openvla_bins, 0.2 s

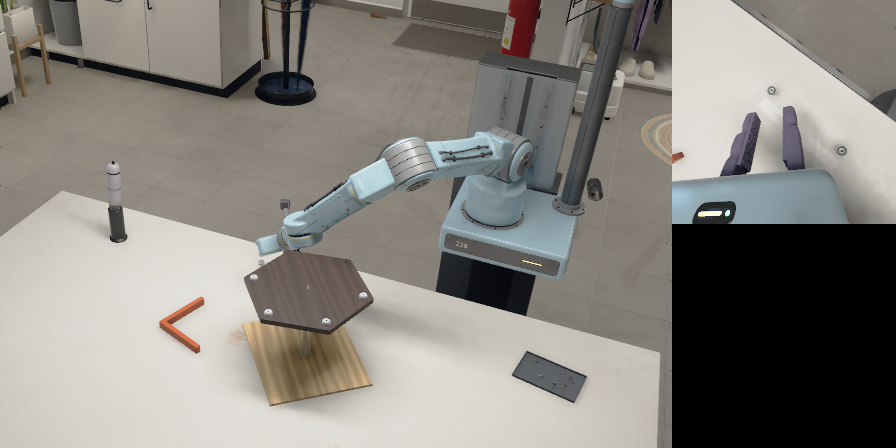R -149 59 2026, -37 25 89, 87 -23 43, 28. Base. Camera 1266, 6 -83 -56

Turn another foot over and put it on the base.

115 137 150 134 126 129 99 128 128 128
